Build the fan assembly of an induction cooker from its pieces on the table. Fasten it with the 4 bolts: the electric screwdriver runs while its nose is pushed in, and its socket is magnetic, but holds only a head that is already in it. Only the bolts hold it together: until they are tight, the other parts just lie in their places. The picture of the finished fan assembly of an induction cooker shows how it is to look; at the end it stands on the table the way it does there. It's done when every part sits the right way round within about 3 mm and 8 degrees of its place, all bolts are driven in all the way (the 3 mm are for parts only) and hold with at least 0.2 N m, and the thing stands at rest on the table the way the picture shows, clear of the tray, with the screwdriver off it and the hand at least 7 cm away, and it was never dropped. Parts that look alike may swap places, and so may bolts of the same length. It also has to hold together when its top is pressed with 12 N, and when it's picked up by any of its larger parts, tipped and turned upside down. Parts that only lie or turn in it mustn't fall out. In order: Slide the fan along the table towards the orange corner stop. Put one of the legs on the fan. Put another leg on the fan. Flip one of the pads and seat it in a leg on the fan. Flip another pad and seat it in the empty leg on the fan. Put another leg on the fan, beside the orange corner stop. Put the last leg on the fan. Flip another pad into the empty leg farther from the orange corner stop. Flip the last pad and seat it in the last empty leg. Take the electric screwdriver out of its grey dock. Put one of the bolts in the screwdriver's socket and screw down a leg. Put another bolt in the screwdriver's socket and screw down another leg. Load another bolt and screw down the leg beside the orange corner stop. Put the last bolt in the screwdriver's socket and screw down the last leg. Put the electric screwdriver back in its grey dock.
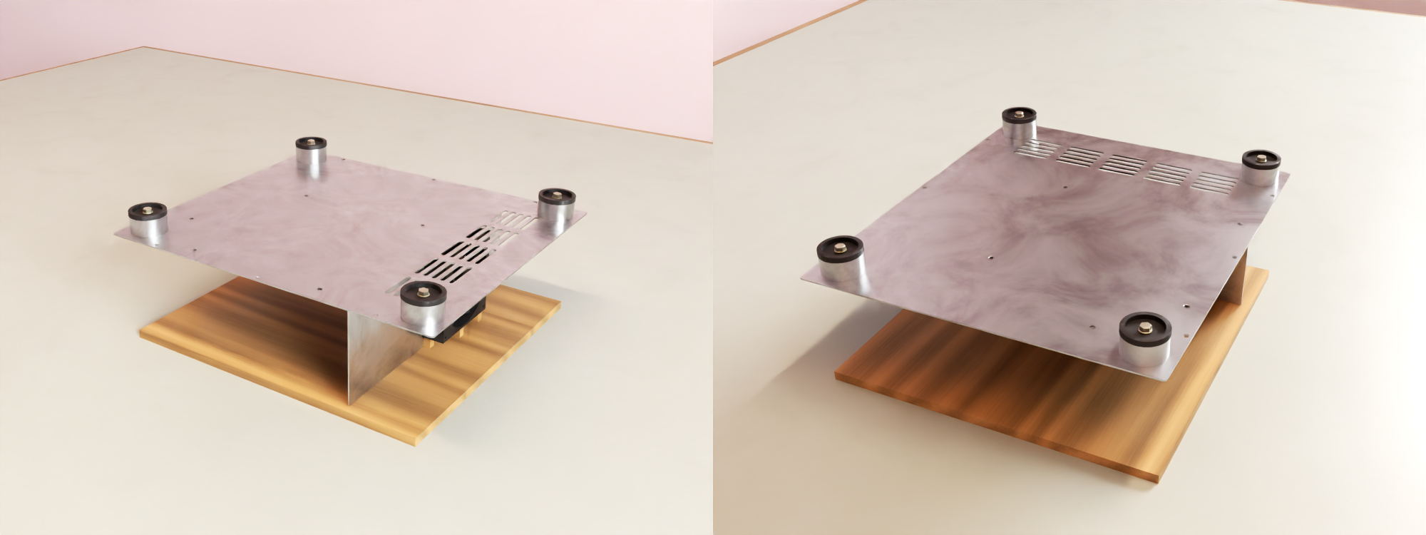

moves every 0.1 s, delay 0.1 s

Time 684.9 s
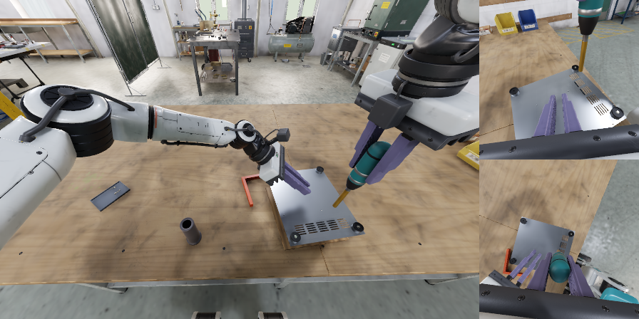C545 R561560300514599503526500404033e618506264 L550600317575563482482493402014e437529297 E500545

R469494511 L473500503488489507500
R471494509 L476500503488489507500
R474494508 L477501503488488507500
R482495506 L478501503488488507500
R490496503 L477501503489488507500
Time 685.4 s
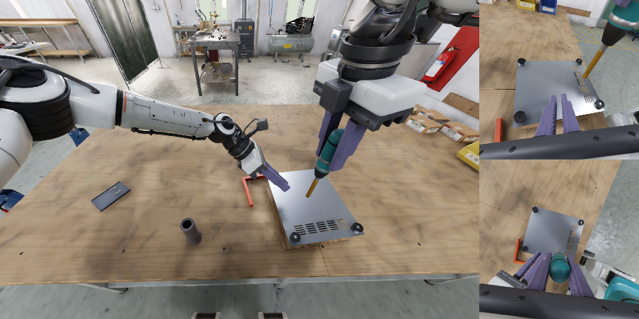C545 R545557305514599503526500404033e605501275 L534600318571568483506469405011e429520296 E500545

L477502502489488507500
L477502502489487507500
R500499501 L477503503489487507500
L477503503490487507500
L476502503490487507500e491493495
